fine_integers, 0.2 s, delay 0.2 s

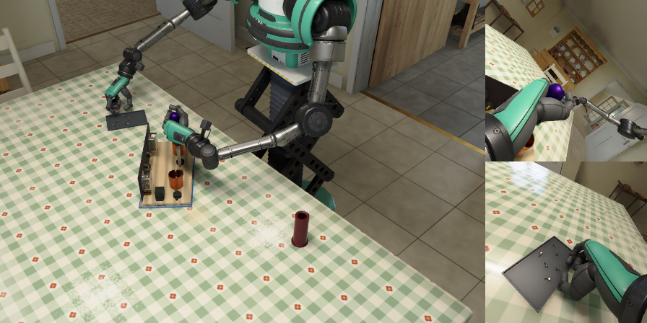R 496 -355 13, -1 28 -96, 100 2 0, 8, tips 18 31 107, 18 64 108, 6 43 74, -10 41 66, -21 39 60. L 431 0 197, -51 -86 8, -86 49 -13, 0, tips 35 -64 103, 20 -37 69, 5 -35 69, -9 -31 65, -21 -30 63. Base. Camera 989 1219 1069, -43 -64 -63, -83 56 -1
49564,-35480,1329,-20425,-20895,-2973,795,1770,3062,10664,1792,6390,10833,634,4325,7413,-971,4063,6562,-2086,3935,5969,43133,-36,19747,6843,-14026,9375,0,3549,-6361,10270,1969,-3672,6925,543,-3543,6917,-883,-3117,6535,-2130,-2961,6347,0,0,0

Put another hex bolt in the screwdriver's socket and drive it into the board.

49585,-34672,782,-20426,-20896,-2978,0,1821,4252,10099,1941,5210,10268,634,4324,7112,-971,4063,6312,-2087,3936,5713,43103,-52,19799,6860,-14062,9356,0,3419,-6495,10204,2112,-4656,5632,536,-4329,5819,-911,-4023,5148,-2162,-3953,4747,0,1,0
